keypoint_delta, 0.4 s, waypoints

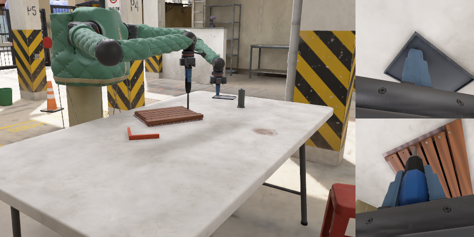R 56 273 1780, 0 100 0, 26 0 -97, 31. L 279 448 2267, 0 100 0, 100 0 4, 0. Base. Camera 470, 0 27 96, 100 0 0

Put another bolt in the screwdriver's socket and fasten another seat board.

R499505500508501469492501529 L513501516 B500500500
